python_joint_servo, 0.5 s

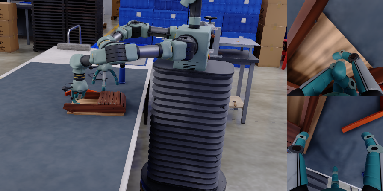R joints 95 -6 -107 72 -106 90 -57, 501 102 65, 0 0 -100, 27 -96 0, 142, tips 0 -82 147, 71 41 147, -71 41 147. L joints 92 45 -111 80 -109 82 11, 558 334 8, 1 -1 -100, 100 1 1, 13, tips 0 1 136, -19 11 55, 14 14 79. Torso joints 277. Base. Camera -126 1845 652, 21 -92 -33, -97 -24 5
right.servo_j([1.665, -0.097, -1.861, 1.250, -1.848, 1.574, -0.999])
right.gripper.move(0.142)
right.move_thumb(0.000, -0.082, 0.147)
right.move_index(0.071, 0.041, 0.147)
right.move_middle(-0.071, 0.041, 0.147)
left.servo_j([1.597, 0.788, -1.940, 1.397, -1.905, 1.439, 0.191])
left.gripper.move(0.013)
left.move_thumb(0.000, 0.001, 0.136)
left.move_index(-0.019, 0.011, 0.055)
left.move_middle(0.014, 0.014, 0.079)
torso.move(0.277)
base.move(0.000, 0.000, 0.000)

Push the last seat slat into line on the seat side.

right.servo_j([1.661, -0.103, -1.863, 1.241, -1.849, 1.573, -1.001])
right.move_index(0.070, 0.041, 0.146)
left.servo_j([1.578, 0.782, -1.939, 1.383, -1.905, 1.423, 0.191])
left.gripper.move(0.000)
left.move_thumb(0.000, 0.007, 0.140)
left.move_index(-0.001, -0.002, 0.023)
left.move_middle(0.003, 0.000, 0.021)
